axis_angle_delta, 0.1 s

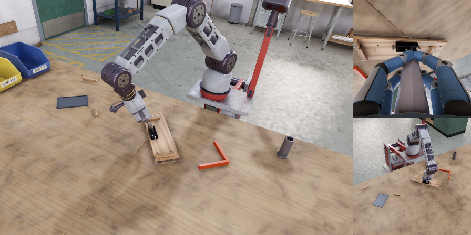R 829 -156 131, -45 17 -88, -61 -78 16, 0, tips 21 -3 144, 18 7 145, -18 3 145, -18 -7 145. Base. Camera 1562 266 764, -75 -28 -59, -42 91 9

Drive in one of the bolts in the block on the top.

position: 0.0 0.1 1.0; rotation: 0.23 0.97 0.00 0.5; thumb: -0.3 2.3 -1.5; index: 0.0 -3.5 -2.4; middle: 0.0 -3.4 -2.6; ring: 0.0 3.4 -2.4
base: 0.0 0.0 0.0
